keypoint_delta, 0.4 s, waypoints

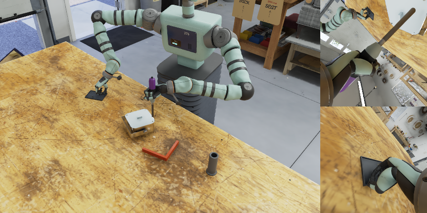R -357 1025 1448, -2 100 -2, -85 -3 -52, 0, tips 15 33 90, 16 44 92, 5 37 60. L -74 789 1092, -71 7 -70, 70 -7 -71, 0, tips 30 -55 86, 16 -30 60, 5 -29 59. Base. Camera 1026, 0 61 79, 100 0 0

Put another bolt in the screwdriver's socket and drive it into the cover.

R499495501t500500499i500499499m500500500 L500499500500501500500501500t498491494i502491483m500490489 B500500500
